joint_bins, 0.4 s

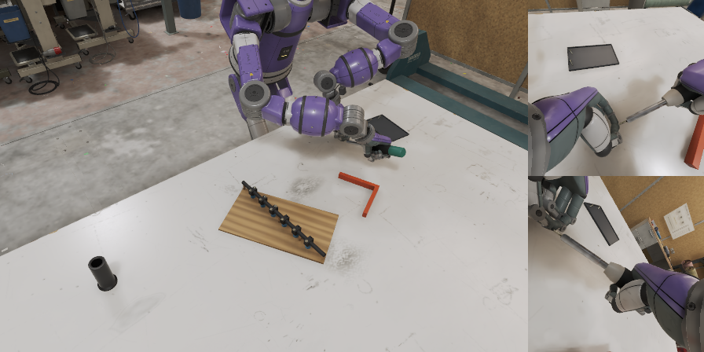R joints 91 27 -70 79 81 -51 -62, 597 -8 796, 38 3 -93, -9 100 0, 0, tips 35 64 103, 20 38 68, 5 37 67, -10 35 61. L joints 114 12 -116 117 50 -90 -143, 434 -19 785, 50 -44 -75, -8 -88 46, 0, tips 18 -42 106, 19 -52 107, 6 -44 68, -10 -42 60. Torso joints 371. Base. Camera 1149 -800 1596, -61 39 -69, 53 85 1

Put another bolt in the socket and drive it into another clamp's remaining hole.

130 127 129 125 127 127 128 0 128 128 128 128 129 128 128 128 128 128 128 128 129 131 130 133 130 126 130 0 128 133 129 127 123 128 128 128 130 128 129 131 128 128 128 128
